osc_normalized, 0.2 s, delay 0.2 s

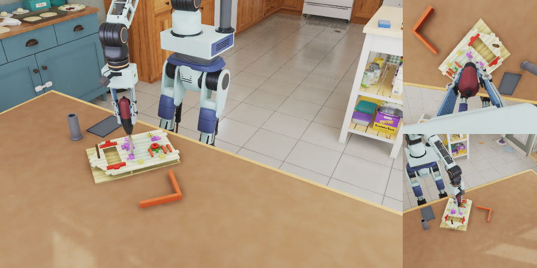R 617 158 183, -2 2 -100, 43 -90 -2, 34. Base. Camera 1338 923 773, -71 -46 -54, -54 84 0

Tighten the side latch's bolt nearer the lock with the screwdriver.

[0.001, 0.002, 0.006, 0.000, 0.000, 0.000, 1.00, 0.000, 0.000, 0.000]
